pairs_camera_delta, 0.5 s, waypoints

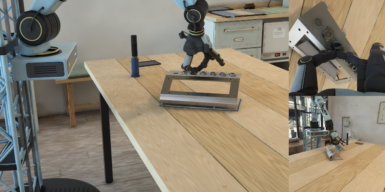R 224 -107 1791, 10 79 61, 81 -42 41, 0, tips 0 -13 157, 30 112 168, 0 9 159, -30 111 168. Camera 579, -3 -95 -31

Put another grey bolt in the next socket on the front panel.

position x=+0 y=+3 z=+3 rotation rx=+0.0 ry=+0.0 rz=-0.1 thumb thumb_x=+0 thumb_y=+0 thumb_z=+0 index index_x=+0 index_y=+5 index_z=-4 middle middle_x=+0 middle_y=-2 middle_z=-1 ring ring_x=+0 ring_y=+0 ring_z=+0
